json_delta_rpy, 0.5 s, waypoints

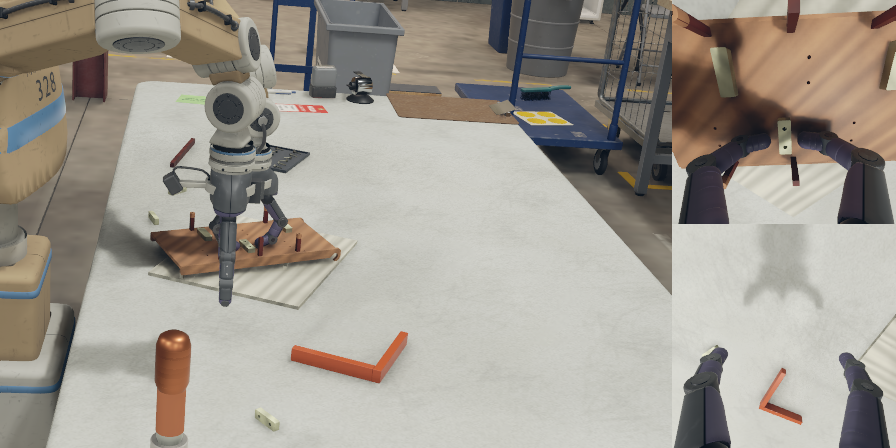R 370 -291 132, 0 0 -100, 0 100 0, 126, tips 0 -74 146, 0 74 147. L 417 36 27, 0 0 -100, 93 37 0, 27, tips 0 22 130, 0 -21 131. Base. Camera 319 -1655 739, 13 92 -36, 99 -11 9

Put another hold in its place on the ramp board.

{"right": {"rotation": {"roll": -0.2, "pitch": -0.1, "yaw": -0.1}, "thumb": {"thumb_x": 0.0, "thumb_y": 0.1, "thumb_z": 0.0}, "index": {"index_x": 0.0, "index_y": -0.1, "index_z": 0.0}}, "left": {"position": {"x": 0.6, "y": -0.6, "z": 34.7}, "grip": 0.24, "thumb": {"thumb_x": 0.0, "thumb_y": 1.1, "thumb_z": 0.0}, "index": {"index_x": 0.0, "index_y": -1.1, "index_z": 0.0}}, "base": {"forward": 0.0, "left": 0.3, "turn_left": 0.0}}
